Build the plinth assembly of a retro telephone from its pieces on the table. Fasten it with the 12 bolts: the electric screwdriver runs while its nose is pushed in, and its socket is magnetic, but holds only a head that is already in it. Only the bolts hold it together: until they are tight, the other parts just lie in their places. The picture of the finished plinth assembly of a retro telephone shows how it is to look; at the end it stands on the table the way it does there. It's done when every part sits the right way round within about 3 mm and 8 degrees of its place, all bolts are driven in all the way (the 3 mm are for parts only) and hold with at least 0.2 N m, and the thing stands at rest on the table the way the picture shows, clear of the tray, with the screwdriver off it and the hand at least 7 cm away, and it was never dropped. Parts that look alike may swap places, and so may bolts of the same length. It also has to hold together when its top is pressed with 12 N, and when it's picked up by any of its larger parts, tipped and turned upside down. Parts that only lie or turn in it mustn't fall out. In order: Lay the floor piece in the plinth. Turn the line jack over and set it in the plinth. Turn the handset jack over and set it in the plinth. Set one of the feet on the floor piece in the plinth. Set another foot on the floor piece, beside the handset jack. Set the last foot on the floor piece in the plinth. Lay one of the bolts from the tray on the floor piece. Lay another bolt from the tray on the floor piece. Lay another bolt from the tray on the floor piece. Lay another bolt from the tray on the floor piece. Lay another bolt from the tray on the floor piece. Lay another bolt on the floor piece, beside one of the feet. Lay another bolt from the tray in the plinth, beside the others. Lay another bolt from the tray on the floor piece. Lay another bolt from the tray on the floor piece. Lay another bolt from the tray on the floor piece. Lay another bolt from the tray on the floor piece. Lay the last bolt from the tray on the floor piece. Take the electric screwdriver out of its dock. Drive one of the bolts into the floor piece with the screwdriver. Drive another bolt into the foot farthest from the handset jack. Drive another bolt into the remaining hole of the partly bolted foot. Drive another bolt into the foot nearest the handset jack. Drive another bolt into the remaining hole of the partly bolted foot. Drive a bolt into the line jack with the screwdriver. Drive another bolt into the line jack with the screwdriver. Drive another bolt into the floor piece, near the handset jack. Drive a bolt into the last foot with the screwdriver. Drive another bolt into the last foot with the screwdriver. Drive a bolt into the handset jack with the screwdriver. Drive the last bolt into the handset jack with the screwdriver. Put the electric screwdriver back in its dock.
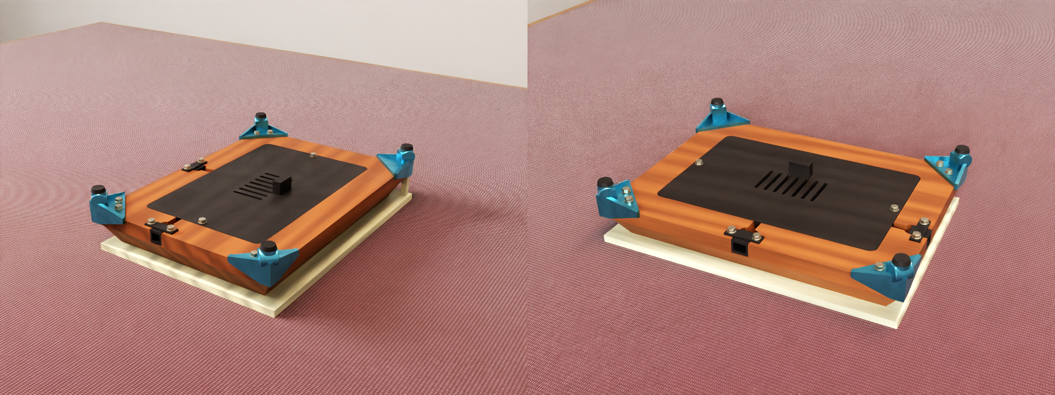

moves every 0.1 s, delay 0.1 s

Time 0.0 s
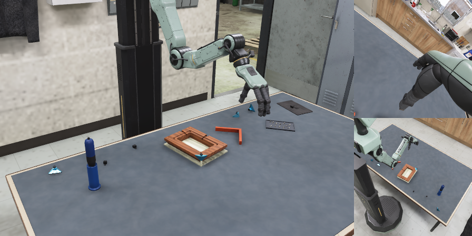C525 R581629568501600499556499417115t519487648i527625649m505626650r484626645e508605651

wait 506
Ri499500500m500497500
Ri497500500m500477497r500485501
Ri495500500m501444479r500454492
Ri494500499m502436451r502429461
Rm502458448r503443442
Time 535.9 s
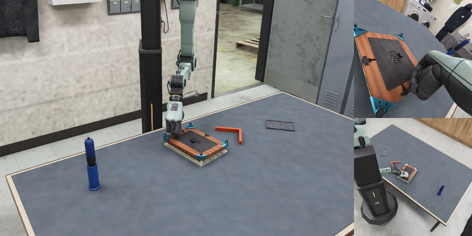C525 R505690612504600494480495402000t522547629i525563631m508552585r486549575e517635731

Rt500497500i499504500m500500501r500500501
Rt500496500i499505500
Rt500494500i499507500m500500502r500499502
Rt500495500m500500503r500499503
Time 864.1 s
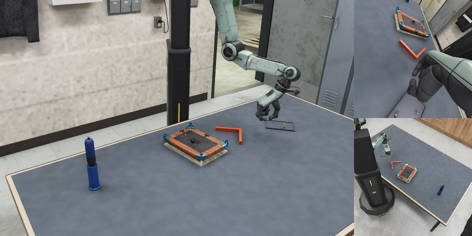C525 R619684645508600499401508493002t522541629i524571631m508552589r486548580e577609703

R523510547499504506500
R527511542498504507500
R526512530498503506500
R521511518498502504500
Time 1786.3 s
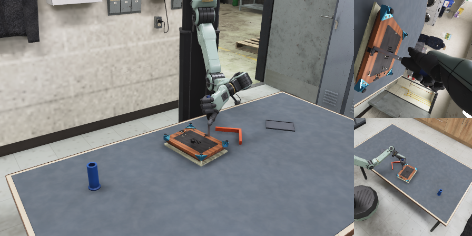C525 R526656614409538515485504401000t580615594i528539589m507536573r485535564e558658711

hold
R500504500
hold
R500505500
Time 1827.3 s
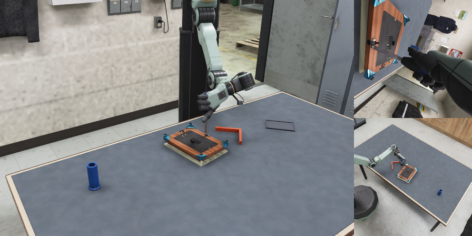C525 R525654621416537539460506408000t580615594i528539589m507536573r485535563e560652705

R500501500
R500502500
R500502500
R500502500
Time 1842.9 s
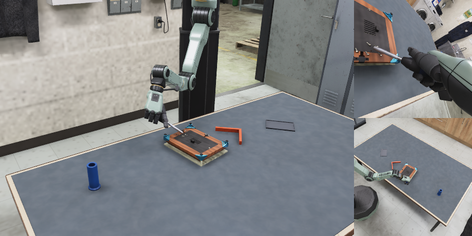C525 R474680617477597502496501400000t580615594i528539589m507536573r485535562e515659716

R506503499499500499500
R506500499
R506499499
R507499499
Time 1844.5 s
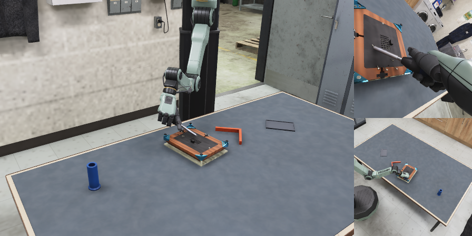C525 R491682615478598501496500400000t580615594i528539589m507536573r485535562e523662718

hold
R500499500
hold
hold
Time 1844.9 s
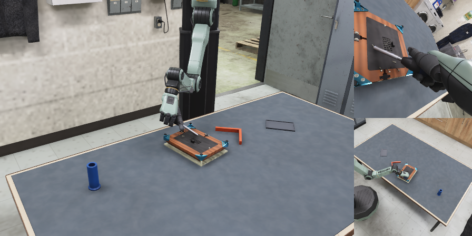C525 R492682615478598501496500400000t580615594i528539589m507536573r485535562e524662718

hold
hold
hold
hold
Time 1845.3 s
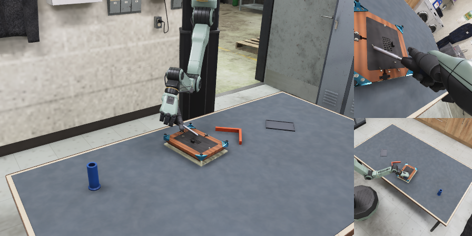C525 R492682615478598501496500400000t580615594i528539589m507536573r485535562e524662718

hold
hold
hold
hold
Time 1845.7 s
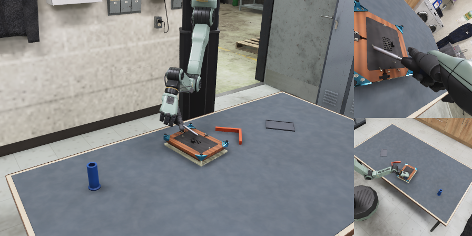C525 R492682615478598501496500400000t580615594i528539589m507536573r485535562e524662718

hold
hold
hold
hold
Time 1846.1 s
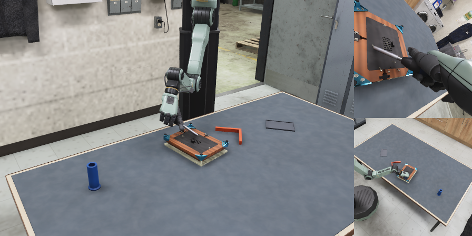C525 R492682615478598501496500400000t580615594i528539589m507536573r485535562e524662718

hold
hold
hold
hold
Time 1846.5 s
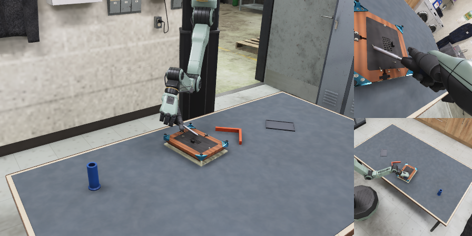C525 R492682615478598501496500400000t580615594i528539589m507536573r485535562e524662718

hold
hold
hold
hold
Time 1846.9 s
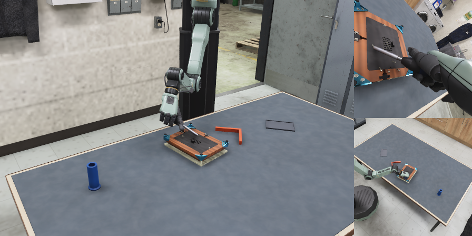C525 R492682615478598501496500400000t580615594i528539589m507536573r485535562e524662718

hold
hold
hold
hold
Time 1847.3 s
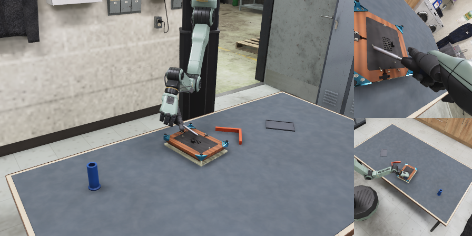C525 R492682615478598501496500400000t580615594i528539589m507536573r485535562e524662718

hold
hold
hold
hold
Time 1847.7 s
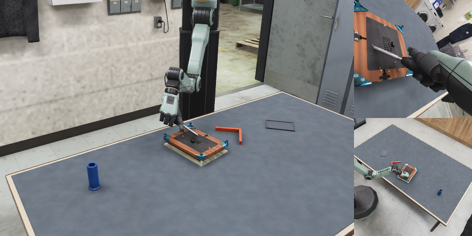C525 R492682615478598501496500400000t580615594i528539589m507536573r485535562e524662718

hold
hold
hold
hold
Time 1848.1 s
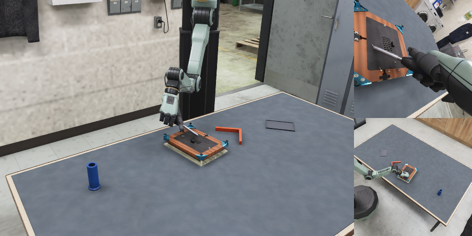C525 R492682615478598501496500400000t580615594i528539589m507536573r485535562e524662718

hold
hold
hold
hold
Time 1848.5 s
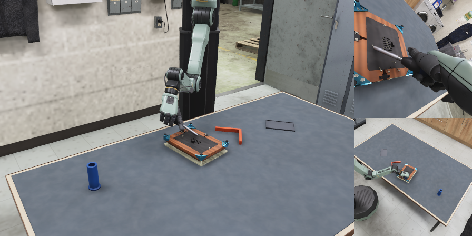C525 R492682615478598501496500400000t580615594i528539589m507536573r485535562e524662718

hold
hold
hold
hold
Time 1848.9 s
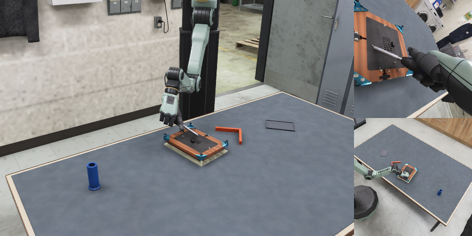C525 R492682615478598501496500400000t580615594i528539589m507536573r485535562e524662718

hold
hold
hold
R503499499500499501500
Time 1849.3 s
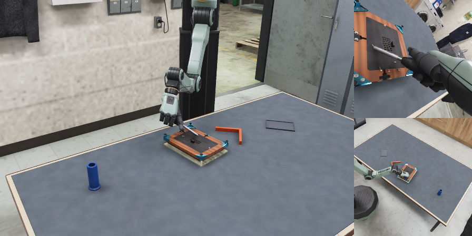C525 R492682615478598501496500400000t580615594i528539589m507536573r485535562e524662718

R507499497500497501500
R509500497500497500500
R509500497501497500500
R509500496500497500500
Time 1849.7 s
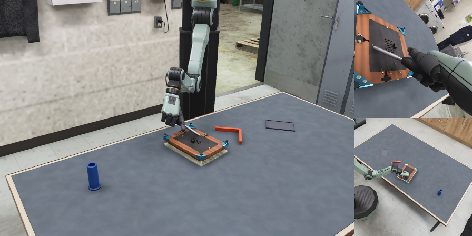C525 R494682614478598500499500400000t581614594i528539589m507536572r484535562e524662718

R508499496500497501500
R506497498500498502500
R504496499500500503500
R504494499500500504500
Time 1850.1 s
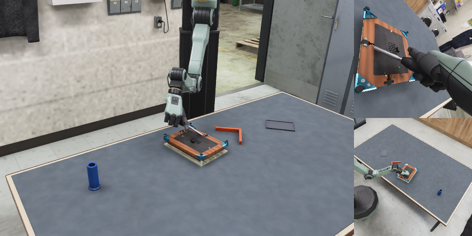C525 R498681613477597500503500400000t581615594i528539589m507536572r484535562e525661717

R505492499500500506500
R506490499500500508500
R507487499500500510500
R509486499501500512500
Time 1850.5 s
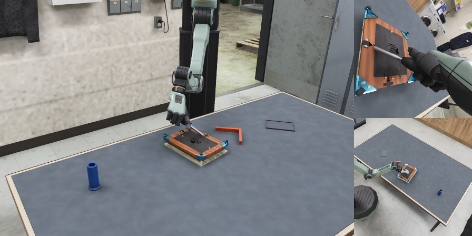C525 R499679612469595500503501400000t581615594i528539589m507536572r484535562e528662716

R510485500501500512500
R511484500500500513500
R512484499500500514500
R514483498501500516500
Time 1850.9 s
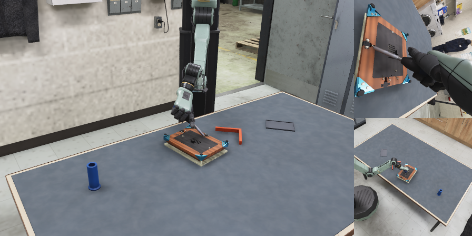C525 R503672612452588500503502400000t581615594i528539589m507536572r484535562e533662715

R517482498501500517500
R519481499501500517500
R519481499501500517500
R520482498501500517500
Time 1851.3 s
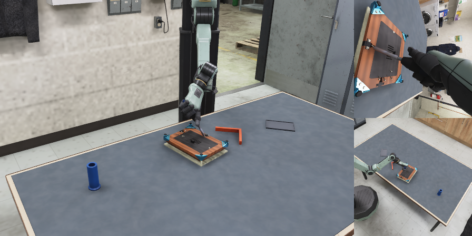C525 R508665611432573501502504400000t581615594i528539589m507536572r484535562e541661714

R521485497501500517500
R521487495503500517500
R521488494504500516500
R520489493504499515500
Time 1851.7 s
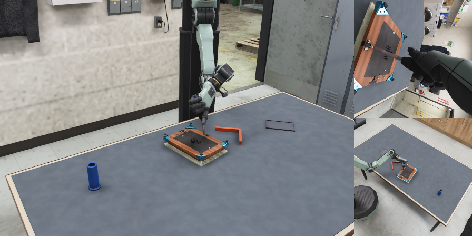C525 R516657610415552503501507400000t581615594i528539589m507536572r484535562e550660713

R519491494504499514500
R515494496503499510500
R510496497502499507500
hold
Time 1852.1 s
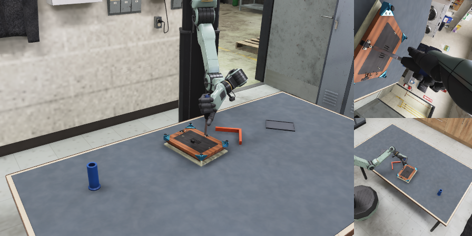C525 R524653608406533505500513401000t581615594i528539589m507536572r484535562e556657710

R501499500
hold
hold
hold
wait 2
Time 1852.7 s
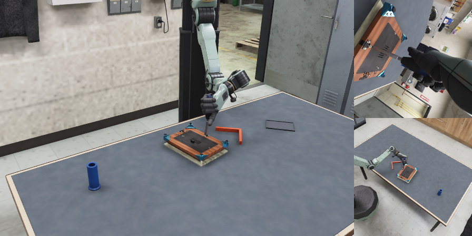C525 R525652607405530504500514401000t581615594i528539589m507536572r484535562e557657710

hold
hold
hold
hold
hold
hold
hold
hold
hold
hold
hold
hold
hold
hold
hold
hold
hold
hold
R500499500500500499500
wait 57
R500500500
R502503500501500501500
R504505501502500502500
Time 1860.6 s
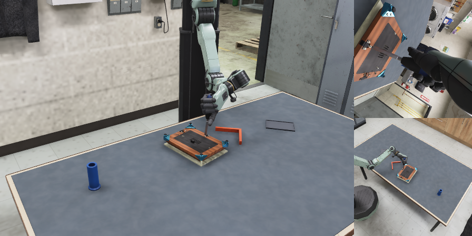C525 R525652607405531504500514401000t581615594i528539589m507536572r484535562e557657710

R503505501501500502500
R501503501
R499503501
R499502501
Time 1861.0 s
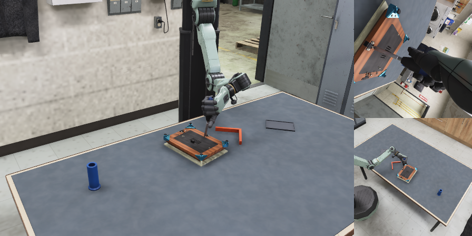C525 R526655607404527505499515401000t581615594i528539589m507536572r484535562e557657711

R499503501
R498504501
R498505501
R498505501
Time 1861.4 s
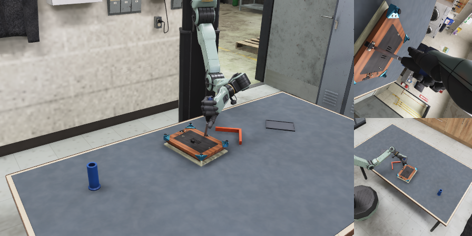C525 R525655608404528505499515401000t581615594i528539588m507536572r484535562e557658711

hold
hold
hold
hold
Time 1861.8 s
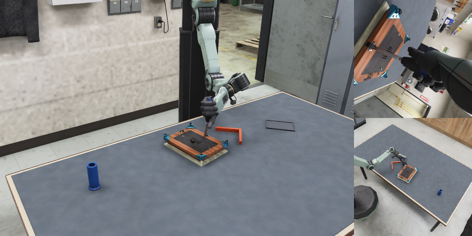C525 R525656608404529505500515401000t581615594i528539588m507536572r484535562e557658712

R500500500
R501497500
R502495499
R501493499
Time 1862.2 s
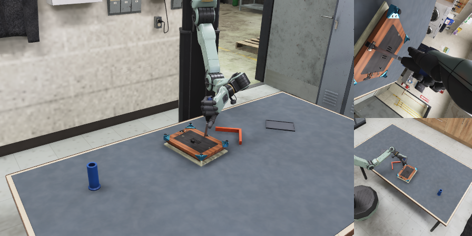C525 R525655608404529505500515401000t581615594i528539588m507536572r484535562e557658711

R501490499
R501489499
hold
R500497500
